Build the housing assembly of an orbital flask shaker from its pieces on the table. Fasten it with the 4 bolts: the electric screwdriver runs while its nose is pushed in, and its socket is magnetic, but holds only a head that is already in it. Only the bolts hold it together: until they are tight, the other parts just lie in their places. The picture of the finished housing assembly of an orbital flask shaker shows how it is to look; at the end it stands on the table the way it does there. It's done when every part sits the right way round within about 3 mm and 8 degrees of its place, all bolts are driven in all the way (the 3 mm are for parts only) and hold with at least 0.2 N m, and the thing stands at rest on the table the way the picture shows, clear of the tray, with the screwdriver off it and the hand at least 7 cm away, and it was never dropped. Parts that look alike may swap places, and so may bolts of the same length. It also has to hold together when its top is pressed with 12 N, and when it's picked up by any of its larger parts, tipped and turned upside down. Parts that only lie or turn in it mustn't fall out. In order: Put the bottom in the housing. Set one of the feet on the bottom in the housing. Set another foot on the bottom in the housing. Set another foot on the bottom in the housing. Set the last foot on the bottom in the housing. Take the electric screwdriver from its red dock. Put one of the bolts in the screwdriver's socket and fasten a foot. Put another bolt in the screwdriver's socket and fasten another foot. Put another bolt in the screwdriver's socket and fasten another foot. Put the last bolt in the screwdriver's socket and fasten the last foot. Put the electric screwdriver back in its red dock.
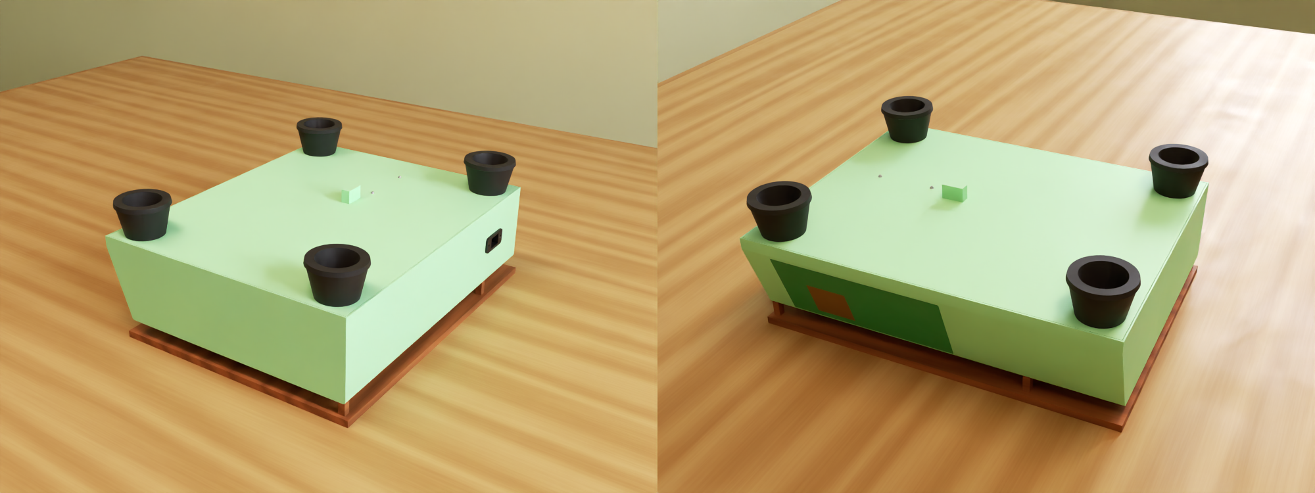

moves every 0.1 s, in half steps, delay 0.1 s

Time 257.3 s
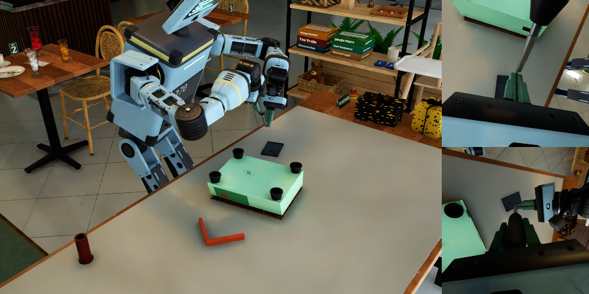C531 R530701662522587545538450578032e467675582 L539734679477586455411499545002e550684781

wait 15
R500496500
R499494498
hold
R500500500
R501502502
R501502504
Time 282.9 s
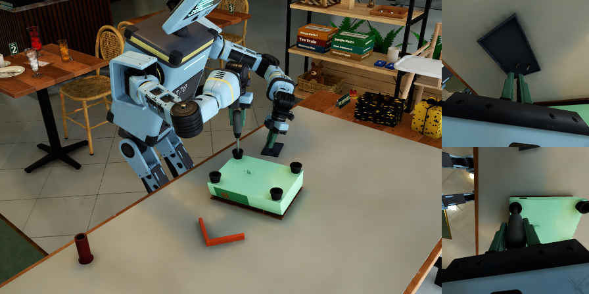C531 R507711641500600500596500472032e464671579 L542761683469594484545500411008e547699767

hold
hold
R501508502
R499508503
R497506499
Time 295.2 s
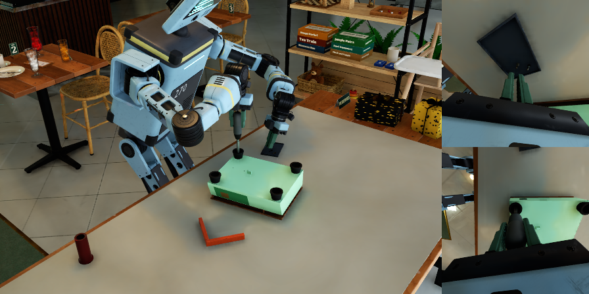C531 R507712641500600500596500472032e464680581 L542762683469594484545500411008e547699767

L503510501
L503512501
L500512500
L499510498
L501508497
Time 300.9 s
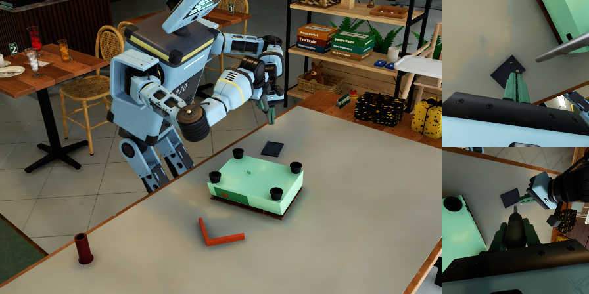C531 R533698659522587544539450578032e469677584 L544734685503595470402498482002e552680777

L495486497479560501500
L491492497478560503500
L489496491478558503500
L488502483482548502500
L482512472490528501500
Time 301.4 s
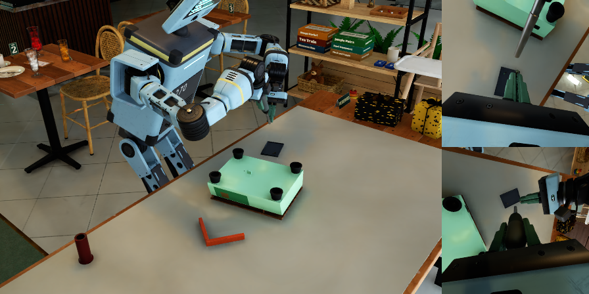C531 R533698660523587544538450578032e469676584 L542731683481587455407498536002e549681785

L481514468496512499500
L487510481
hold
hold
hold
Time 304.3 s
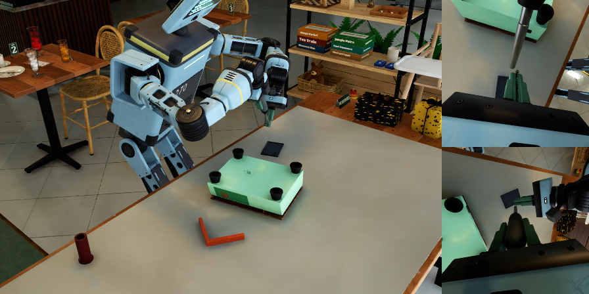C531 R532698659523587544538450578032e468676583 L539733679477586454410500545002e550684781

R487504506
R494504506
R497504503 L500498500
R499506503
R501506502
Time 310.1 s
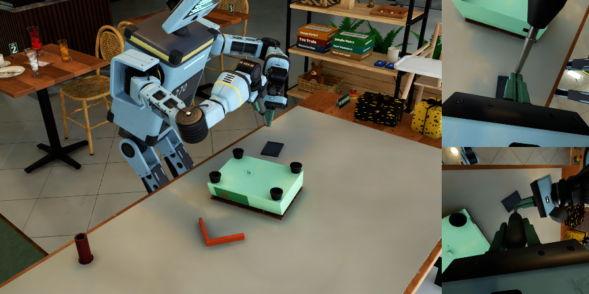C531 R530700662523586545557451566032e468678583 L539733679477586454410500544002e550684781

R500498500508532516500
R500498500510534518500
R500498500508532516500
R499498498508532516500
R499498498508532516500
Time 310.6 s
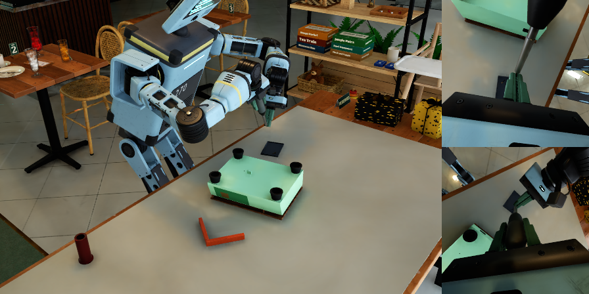C531 R530700662523587545581458541032e468678584 L539733679477586454410500545000e550684781

R499500498508532516500
R500500500508532516500
R501498502509532516500 L500502500
R501496502509532516500
R499500498499494496500 L500500500
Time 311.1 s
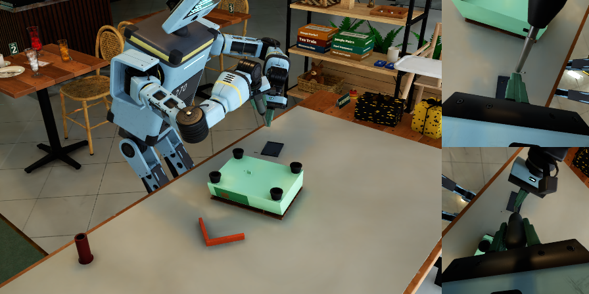C531 R530700661523587545595470510032e468678584 L539733679477586454410500544000e550684781

R499500498 L500498500
hold
hold
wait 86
R497492497
R491476486
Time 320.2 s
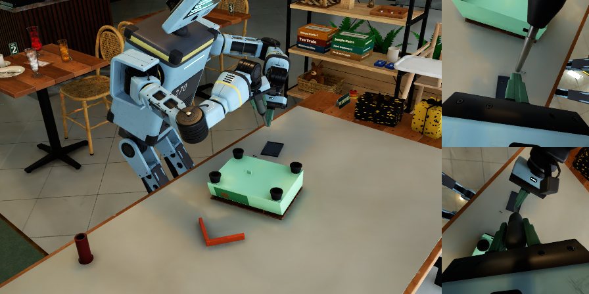C531 R530701661523587544593467516032e468678584 L539733679477586454410500545000e550684781

R486464469497504503500
R479470444490512509500
R476482421484522516500 L501494504500502500514
R473496404479528520500 L504480513501506497509
R471504394475532521500 L504476518506514494500
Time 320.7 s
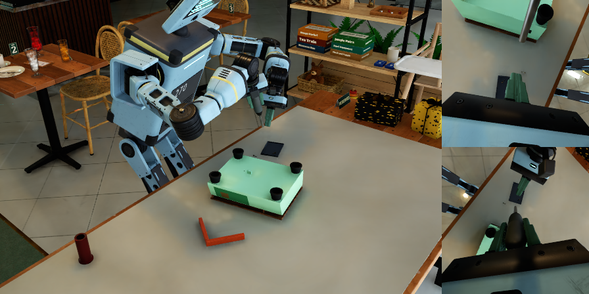C531 R526695649520591536596475509032e463673579 L539733679477586454411500545006e550683781

R468510389474534523500 L493496511513530489500
R468510390474532523500 L486518502518544484500
R468504395474532523500e467464482 L485530499521550480500
R470500409477528520500e469454483 L485532499520550479500
R476500434482522514500 L485534499520552477500
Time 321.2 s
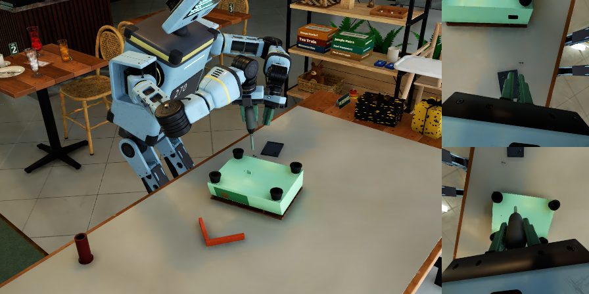C531 R517697620507599509598495483032e453665573 L538733681476593473429502570008e552680774

R484502459489514510500e485478494 L485536499517552475500
R494496481 L488530496513552475500
L488532496510552473500
L487534494510552472500
L488530489505552471500
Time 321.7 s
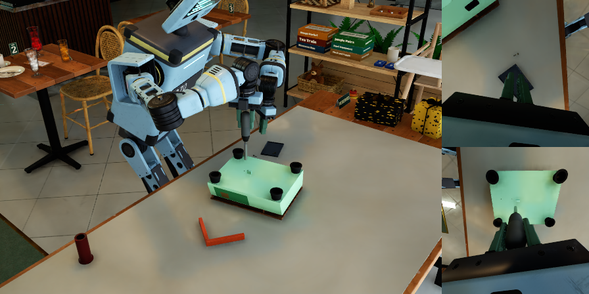C531 R513697610499600500596501472032e449660571 L534743681492600496472502596008e554680758

L488530489501550472500
L489530491499550473500e498496469
L488532489497552472500
L488532489495550472500
L487534487493548473500
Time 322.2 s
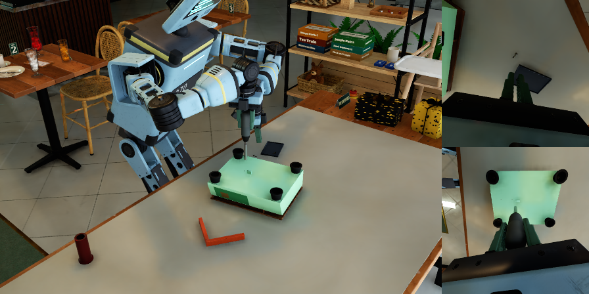C531 R513697610499600500596501472032e450660571 L531751678518598495521501598008e553680749

L490536489493540479500
L494538494496524489500
L497532497498510494500
L499518498
hold
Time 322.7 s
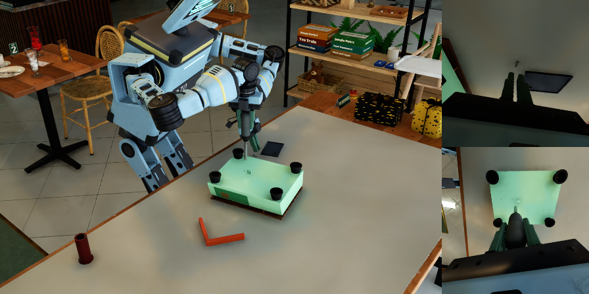C531 R513697610500600500596501472032e450660571 L529761675530594483550499587008e552684746

hold
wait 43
L500502500
L498506501500502500500
L498510501500504500500
L500510500500504500500
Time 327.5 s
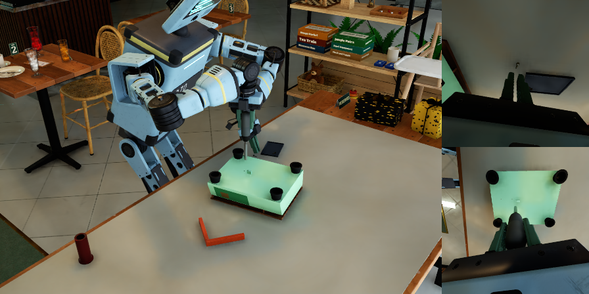C531 R513697610499600500596501472032e450660571 L529762675530594483550499586008e551685746

L500510500
L498512501500502500500
L498512501
L500510500
L500508500
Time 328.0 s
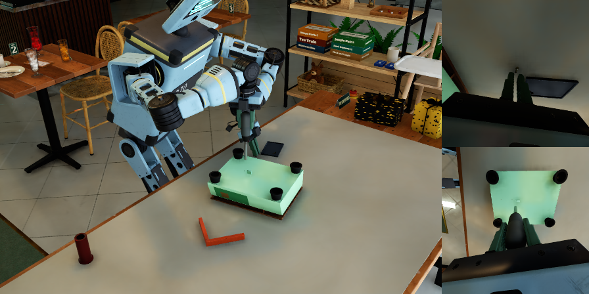C531 R513697610499600500596501472032e450660571 L528765675530594483552499585008e551686746

L500506500
L500506500
hold
L498504501
hold
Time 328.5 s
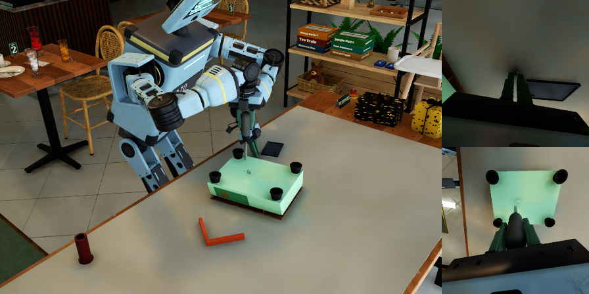C531 R513697610499600500596501472032e450660571 L529767675530594483552499585008e551687746

L500502500
hold
L500502500
L500504500
hold
L500500500
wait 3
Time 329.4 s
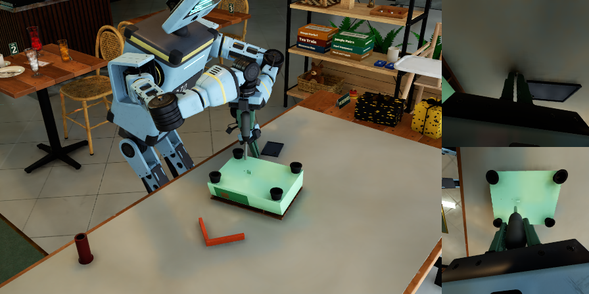C531 R513697610499600500596501472032e450660571 L529768675530594483552499585008e551687745

hold
hold
hold
L500500500500500500492
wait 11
R502498506501494497500 L501490502
R508496518503484495500 L501470502
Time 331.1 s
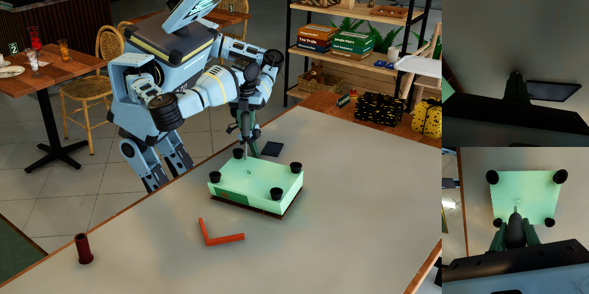C531 R513697610499600500596501472032e450660571 L529768675530594483552499585002e550687745

R513494534505472490500 L502450506502490506500
R518492549507458483500 L508436512504472513500
R522492560508448480500 L511432515507458521500
R524490566510444480500 L511440515507450527500
R524488568510444478500 L513450515506446530500
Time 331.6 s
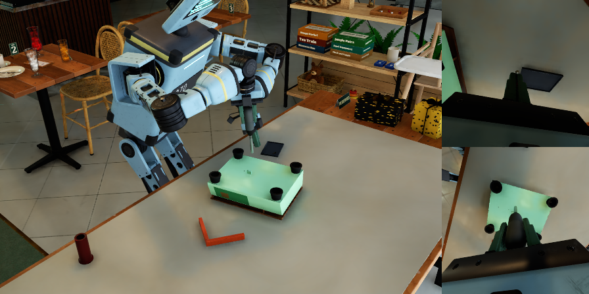C531 R518696620510599507599489503032e452661572 L530754677524597490536501593002e553680748

R524486566510444478500 L515456514504446530500
R524488566510442478500 L515460514502446531500
R524488566511442477500 L515460514499446530500
R523488564510444478500e523512513 L515464514495446529500
R523488564510444478500 L514468512490446528500e500498552
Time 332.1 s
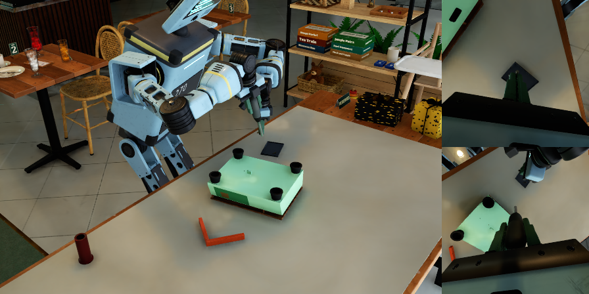C531 R524693639522594525579467552032e458666575 L534741681497600498484501599002e554678757

R522498567510446480500 L514472512488446527500
R522514568509452482500 L515474508485446526500
R519526559506464485500 L516480505483446526500
R515530539503480491500 L518480505480446523500
R509524516 L517484501479446520500
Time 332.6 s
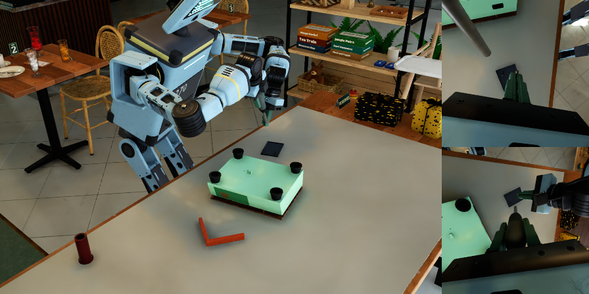C531 R531695658522587544539451578032e467673582 L538733684476594476432501573002e552680776

R504512505 L513490494479448520500
L503498484482458516500
L494510475490476508500
L489514474
hold
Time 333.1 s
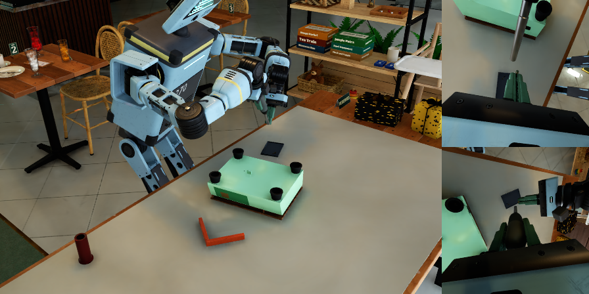C531 R532698659523587544538451578032e468674583 L540732681476586455411499545002e550684783

L499502496500500500500
hold
hold
hold
hold
hold
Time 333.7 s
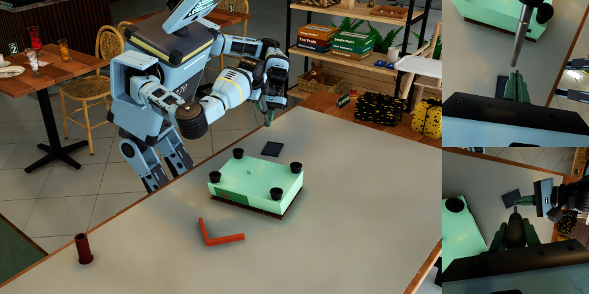C531 R532698659522587544538451578032e468674583 L539734679477586454411499545002e550684781

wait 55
R496498501
R491498505
R490498508
R490500509
R494504506
R497506505
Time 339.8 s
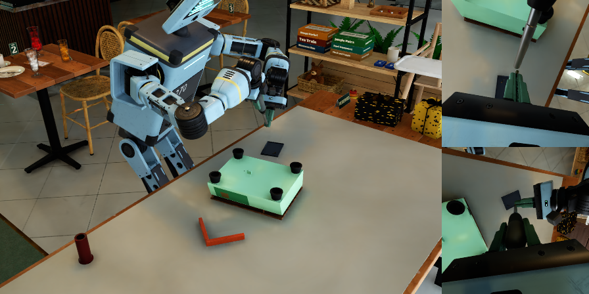C531 R530698661523587544538451578032e468674582 L539734679477586454411499545002e550684781

R499504504
R501504504 L500498500
R501504504
R503504501
R503502501
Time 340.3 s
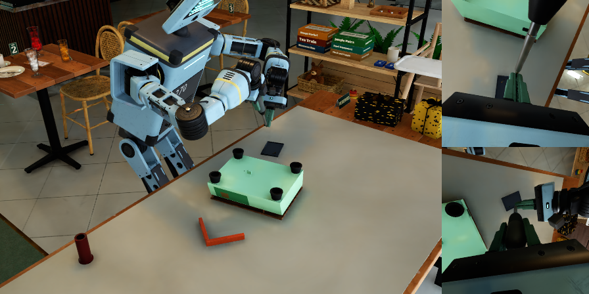C531 R530700662522587544538451578032e468675583 L539733679477586454411499545002e550684781

R501502502
R501500502
hold
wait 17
R498498501
R497494499
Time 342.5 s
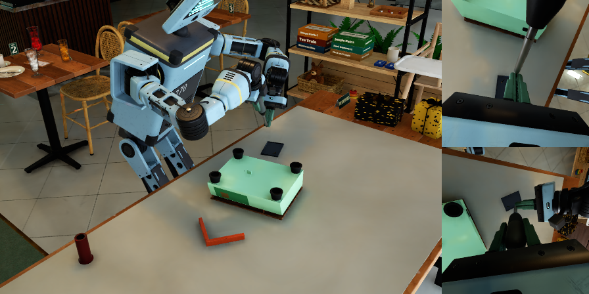C531 R530701662522587544538451578032e468675583 L539733679477586454411499545002e550684781

R497492499
R498496501
R500502500
R501504502
R501504502
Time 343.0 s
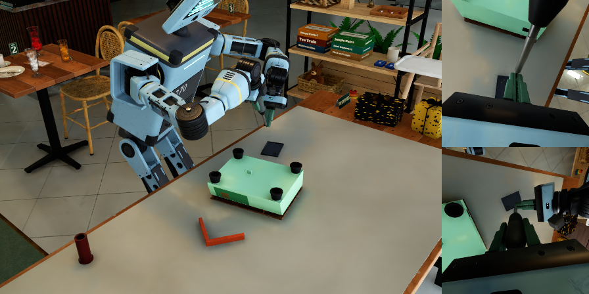C531 R530700662522587544538451578032e468675583 L539733679477586454411500545002e550684781

hold
hold
hold
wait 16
R500500500503506503500
R501498502506518511500
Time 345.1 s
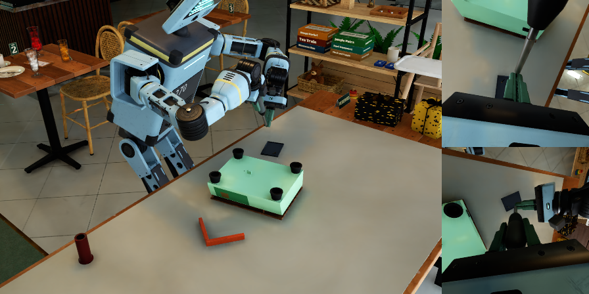C531 R530701662523587544538451578032e468675583 L539733679477586455411499545002e550684781

R501498502507528515500
R501498502509532516500
R501498502509534516500
R503498501509534516500
R503496501509532516500e499492498
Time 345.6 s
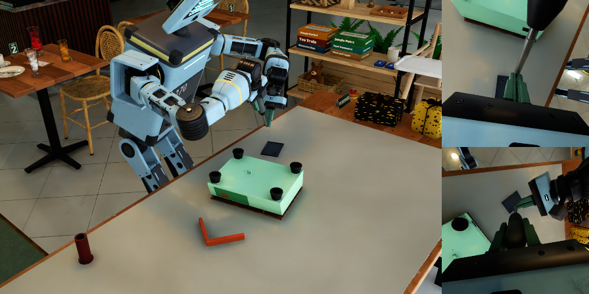C531 R530701663522587544566453559032e468675583 L539733679477586454411500545002e550684781

R502496499509532516500
R500496500509532516500
R500498500509534516500
R501498502509534514500
R501498502509532514500
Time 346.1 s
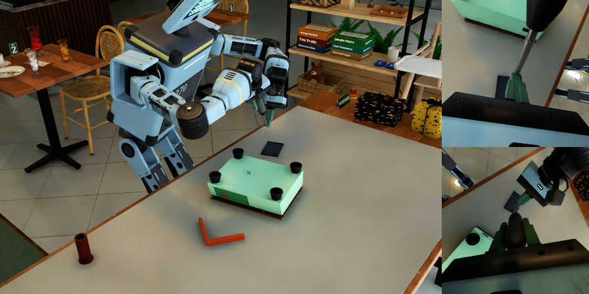C531 R531701663522587544585461535032e468674583 L539733679477586454411500545000e550684781

R503498501509532516500
R502498499509534516500
R500498500509532516500
R500498500509532516500 L498500501
R500500500509534516500
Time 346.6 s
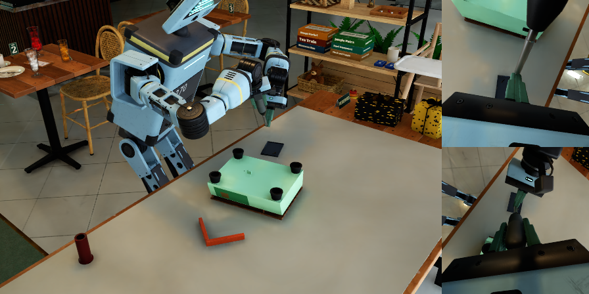C531 R531701663522587544596474503032e469674583 L539733679477586454411499545000e550684781

R500500500509534514500
R500500500509532514500
R502498499508532516500
R502498499508534516500
R500500500508534516500
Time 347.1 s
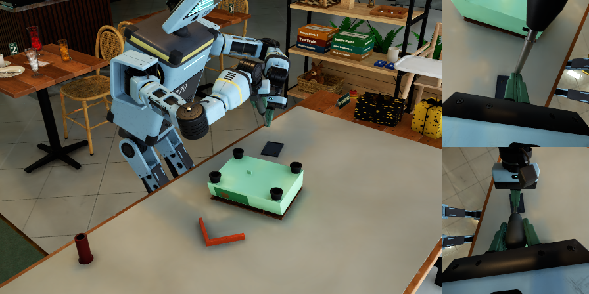C531 R531701662522587545595490471032e469674583 L539733679477586455411499545000e550684782

R499500498509532514500
R501498497509532516500
R501498497508534516500
R502498499508534516500
R502498499506526513500
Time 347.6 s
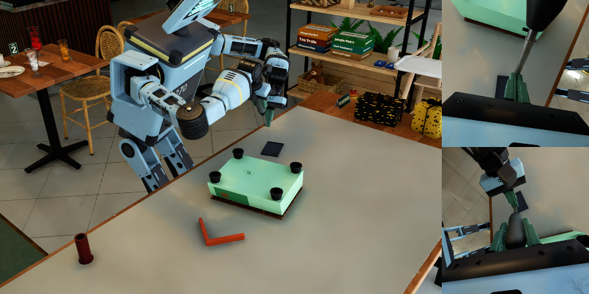C531 R531701662522587545582508443032e468675583 L539733679477586454411499545001e550684782

R502498499502514506500e500490500
hold
hold
hold
hold
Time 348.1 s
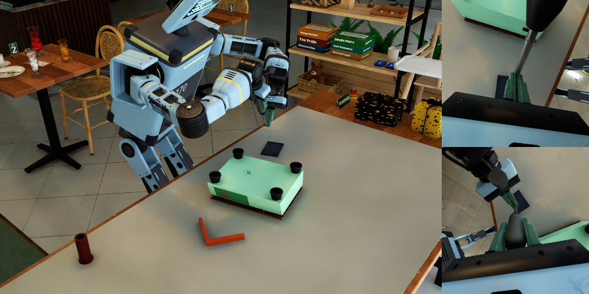C531 R531701662522587544573515434032e468673583 L539733679477586454411500545002e550684782

hold
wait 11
L500500500500500500515
L500500500500500500513
hold
hold
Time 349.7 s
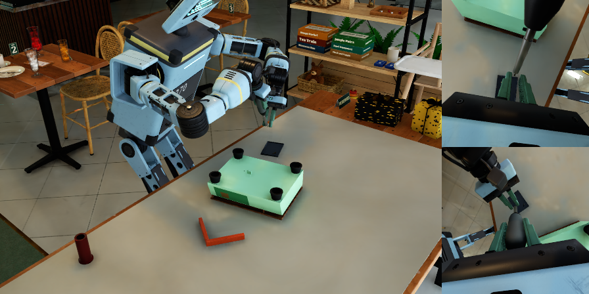C531 R531701662523587544573514433032e468673583 L539733679477586454410500545015e550684782

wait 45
R499496498
R493482492500498500500
R485468480
R469468457494494502500
R454480437487488504500 L498498501
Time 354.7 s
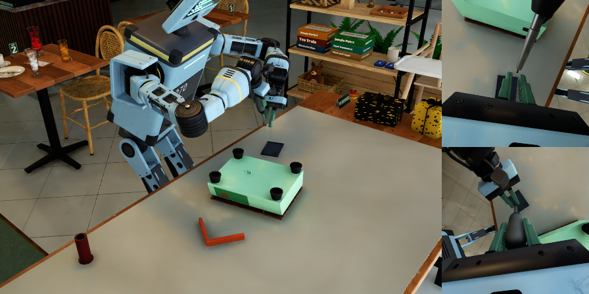C531 R529696659522587543574514434032e465671580 L539733679477586454411500545015e550684782

R442490424482484504500 L502484508500498500500
R435498418480480504500 L509470516503494501494
R433502417478478505500 L516478516510478499500
R431504413477478506500 L516498511518458498500e507478496
R431504411478480505500 L515514506522448497500
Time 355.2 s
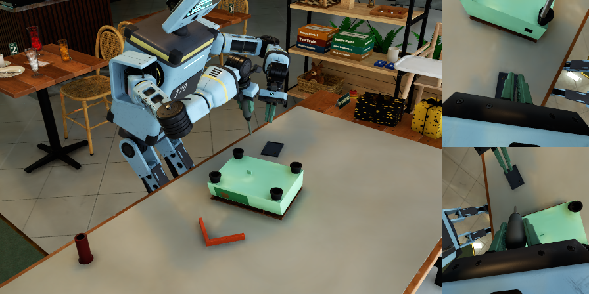C531 R514695640513594532583507445032e453668573 L541729682481587455407498537007e550681783

R431502411478480505500e427484471 L513520502522444497500
R433500411477480506500 L509524501523444499500
R435498412477480506500 L506524500524444503500
R436498414478480505500 L506522500525442505500
R439502417481480506500 L506522500523444505500
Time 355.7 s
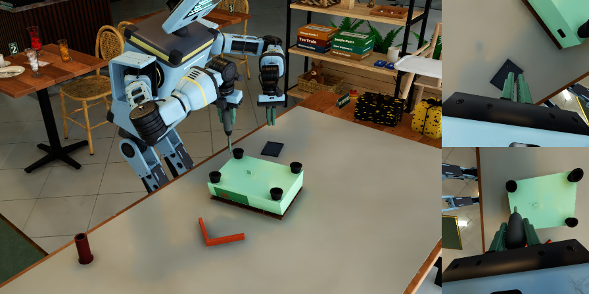C531 R496696616505599513592501460032e434665566 L544734682501596471401497486007e552680775

R452518436485484505500 L504522501521444508500
R467538458489490504500 L503524503520444510500e503504457
R482544478492494502500 L501524502519444513500
R493538492 L500522500518444515500
R497526499 L499522498516444518500
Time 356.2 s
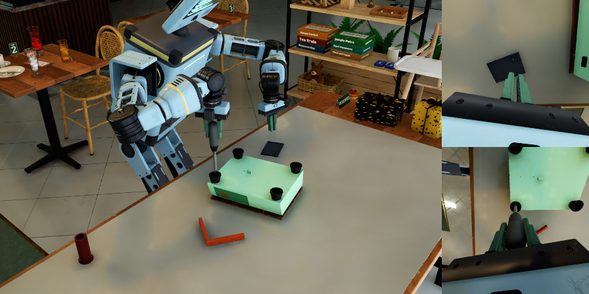C531 R485702602501600501596500472032e420666564 L545741683503600492423497437007e553682763

R498516501 L499520498514444518500
R500508500 L499518498513444519500
R500506500 L499518498511444520500
R500504500 L499518496507446523500
R499502498 L498518494503446522500
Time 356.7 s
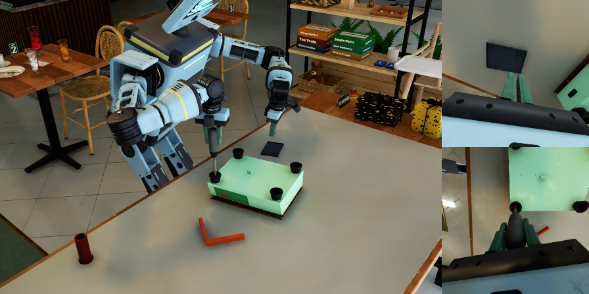C531 R484707601500600500596500472032e418668564 L545747682483599503472498404007e552688757

L498522492501444523500
L498522492499444523500
L498520492497444522500
L499520492497446522500
L502520493495448523500
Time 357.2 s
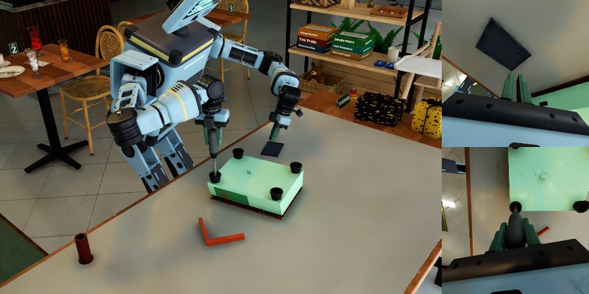C531 R484708601500600500596500472032e418668564 L544752680465593490520497402007e550694761

L501524491494450521500e489520531
L502528493496466512500
L503534497497484505500
L502524499499494503500
hold
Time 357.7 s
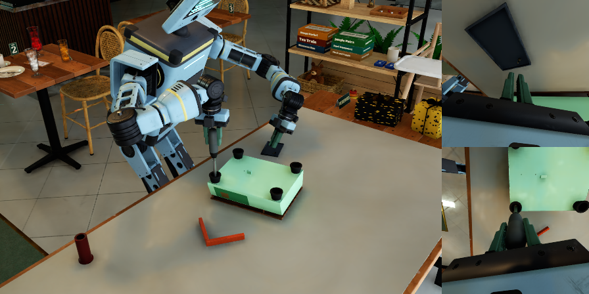C531 R484708601501600500596500472032e418668564 L545760678458587473555500416007e547700766

L500500500
hold
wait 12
R500500500
R500504500
R500508500
